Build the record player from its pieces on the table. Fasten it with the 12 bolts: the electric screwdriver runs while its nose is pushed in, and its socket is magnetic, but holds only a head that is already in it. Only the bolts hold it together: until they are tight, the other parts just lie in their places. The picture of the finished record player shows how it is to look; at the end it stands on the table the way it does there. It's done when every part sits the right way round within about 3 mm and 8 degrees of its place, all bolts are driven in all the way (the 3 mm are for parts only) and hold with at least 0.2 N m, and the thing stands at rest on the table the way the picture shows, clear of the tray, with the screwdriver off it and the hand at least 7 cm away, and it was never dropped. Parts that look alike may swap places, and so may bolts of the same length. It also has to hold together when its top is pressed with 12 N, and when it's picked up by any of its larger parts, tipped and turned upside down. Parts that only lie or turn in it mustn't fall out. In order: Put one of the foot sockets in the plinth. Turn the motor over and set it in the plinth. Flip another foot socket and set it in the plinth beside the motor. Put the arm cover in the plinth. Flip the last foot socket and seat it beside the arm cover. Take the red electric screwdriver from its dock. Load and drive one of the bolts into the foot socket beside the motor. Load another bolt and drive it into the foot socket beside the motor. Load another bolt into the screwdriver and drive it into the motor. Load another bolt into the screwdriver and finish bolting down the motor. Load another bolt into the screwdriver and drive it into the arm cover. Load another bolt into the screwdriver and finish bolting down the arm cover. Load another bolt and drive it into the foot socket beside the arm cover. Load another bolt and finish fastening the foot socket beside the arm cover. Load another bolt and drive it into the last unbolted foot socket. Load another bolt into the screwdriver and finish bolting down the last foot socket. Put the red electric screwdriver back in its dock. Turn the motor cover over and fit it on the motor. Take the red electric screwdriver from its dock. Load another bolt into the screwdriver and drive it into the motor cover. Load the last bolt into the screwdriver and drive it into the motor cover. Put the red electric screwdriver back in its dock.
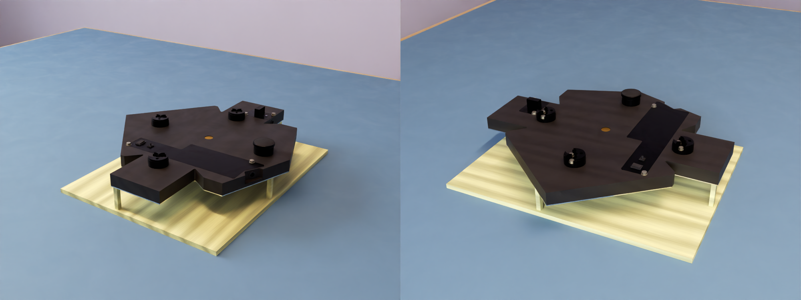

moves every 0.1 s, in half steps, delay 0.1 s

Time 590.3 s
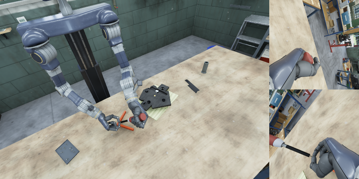C543 R455668359593529521502553415000t518538606i519554608m507545563r490543556l478542551e348646425 L483630325472508404424437517000t536437602i519466573m505467572r491470566l479471565e466641449

R484502504t500498500i499505500m500499507r500497503l500500503 L504490501
R472500502m500498508r500498506l500499503 L507488507r498486488
R462498500m500499508r500499504l501498506 L513488516499500496500
R459496498m500499504r500500503 L517492536499498492500
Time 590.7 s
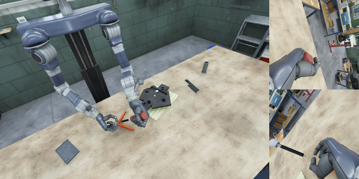C543 R450669359594529520502553415000t518535606i518559608m507543570r490540561l478541555e344645426 L486628327472508404423439517000t536437602i519466573m505467572r491470566l479471565e466641450

R463492497m500500502r500500502l500500503 L522494553497496490500
R475492498m500500502r500500502l500500502 L525500575494496487500
R486496500r500500502 L526504591494496485500
R501498508496496503500r500500502 L526506597493496483500
